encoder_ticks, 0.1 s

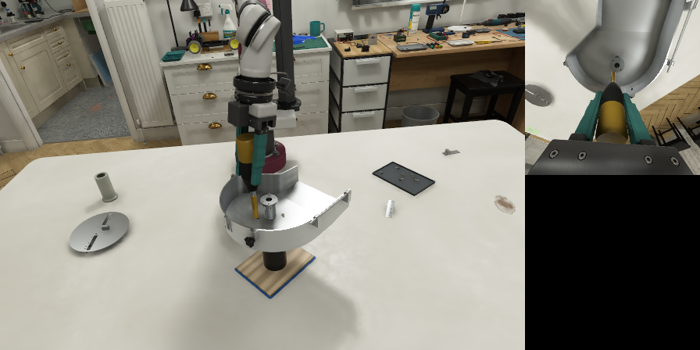R joints -5 26 78 -34 82 36, 468 -2 268, 14 -17 -98, 78 62 0, 36. Camera 993 50 613, -83 -4 -56, 1 100 -9
1991,2345,2940,1658,2976,2463,36

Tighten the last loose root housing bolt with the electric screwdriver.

1974,2379,2879,1646,3010,2462,26
